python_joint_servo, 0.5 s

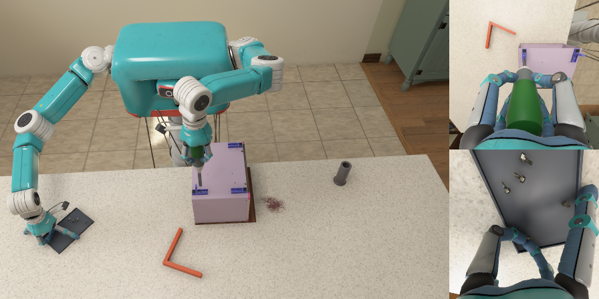R joints 56 51 -46 61 70 -86 24, 565 -425 1, 1 0 -100, 99 -16 1, 0, tips 0 -5 110, 94 0 110, 0 6 110, -89 0 114. L joints 113 34 -72 60 -72 106 -82, 525 97 353, 0 -1 -100, -71 -71 1, 28, tips 0 23 122, 21 0 123, 0 -19 122, -21 0 122. Torso joints 370. Base. Camera 1139 148 1088, -65 2 -76, 5 100 -1
right.servo_j([0.971, 0.895, -0.797, 1.056, 1.224, -1.508, 0.413])
right.gripper.move(0.000)
right.move_thumb(0.000, -0.005, 0.110)
right.move_index(0.094, 0.000, 0.110)
right.move_middle(0.000, 0.006, 0.110)
right.move_ring(-0.089, 0.000, 0.114)
left.servo_j([1.965, 0.600, -1.253, 1.050, -1.261, 1.850, -1.431])
left.gripper.move(0.028)
left.move_thumb(0.000, 0.023, 0.122)
left.move_index(0.021, 0.000, 0.123)
left.move_middle(0.000, -0.019, 0.122)
left.move_ring(-0.021, 0.000, 0.122)
torso.move(0.370)
base.move(0.000, 0.000, 0.000)

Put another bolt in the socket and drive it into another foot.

right.servo_j([0.970, 0.944, -0.690, 1.122, 1.377, -1.591, 0.379])
right.move_thumb(0.000, 0.000, 0.107)
right.move_index(0.086, 0.000, 0.117)
right.move_middle(0.000, 0.000, 0.105)
right.move_ring(-0.080, 0.000, 0.120)
left.servo_j([1.968, 0.598, -1.252, 1.046, -1.260, 1.853, -1.432])
left.gripper.move(0.014)
left.move_thumb(0.000, 0.000, 0.110)
left.move_index(-0.019, -0.006, 0.092)
left.move_middle(-0.001, 0.018, 0.093)
left.move_ring(0.018, -0.006, 0.093)
